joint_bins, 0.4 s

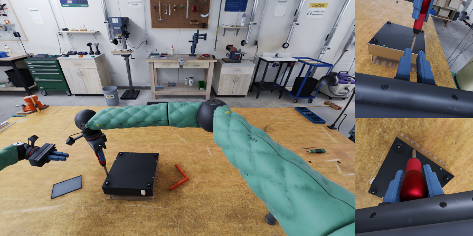R joints 85 -9 -96 78 -94 83 -48, 669 379 1027, 0 1 -100, 71 71 0, 35. L joints 37 73 -54 79 -19 84 -108, 679 567 1008, 0 -99 -17, -100 0 0, 11. Torso joints 802. Camera 153 11 1582, 84 0 -54, 1 -100 1

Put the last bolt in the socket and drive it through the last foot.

128 127 128 128 128 128 129 57 128 128 128 128 128 128 128 27 128
